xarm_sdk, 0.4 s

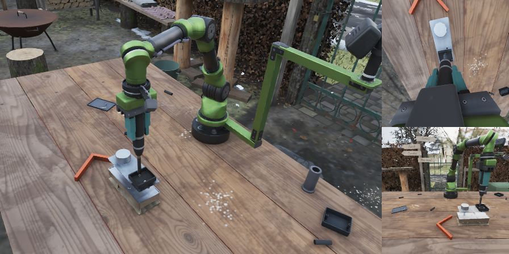R 440 161 268, 0 1 -100, -100 -6 0, 33. Camera 760 763 756, -53 -63 -56, -79 60 7
arm.set_servo_cartesian([439.6, 161.4, 268.2, 179.9, 0.4, -86.3])
arm.set_gripper_position(297)

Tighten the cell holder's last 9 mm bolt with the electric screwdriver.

arm.set_servo_cartesian([439.9, 161.5, 258.7, 179.9, 0.3, -86.3])
arm.set_gripper_position(208)
